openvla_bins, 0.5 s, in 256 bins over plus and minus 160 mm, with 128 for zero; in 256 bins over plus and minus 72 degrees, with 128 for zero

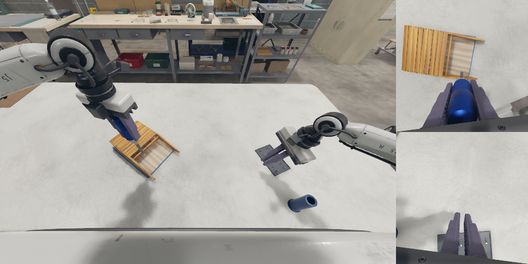R 292 126 568, -31 57 76, -20 -82 54, 9. L -229 9 448, 0 61 79, 95 24 -19, 37. Base. Head 0 52. Camera 606, 0 -62 -79

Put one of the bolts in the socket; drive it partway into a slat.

185 130 145 129 148 103 19 63 125 143 129 113 109 0 128 128 128 128 128
